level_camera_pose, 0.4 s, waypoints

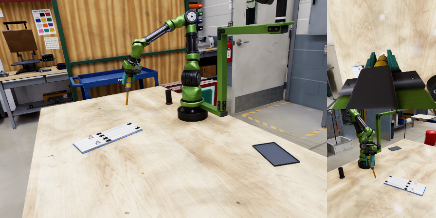R -227 265 1244, -41 90 18, 80 25 55, 33. Camera 473, -3 33 94, 100 8 0
R443566561459590518580525555033

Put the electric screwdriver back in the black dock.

R465560595482593533596511524000
